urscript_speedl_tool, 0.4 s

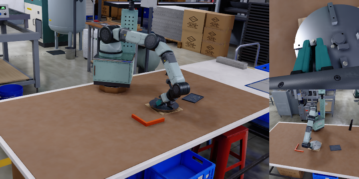R 198 696 1674, -41 67 62, 83 0 56, 12. Camera 739, 2 35 94, 100 -7 0

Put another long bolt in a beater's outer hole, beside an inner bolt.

speedl(in_tool([0.036, 0.011, -0.034, 0.01, -0.05, -0.02]), a=5)
rq_move(222)
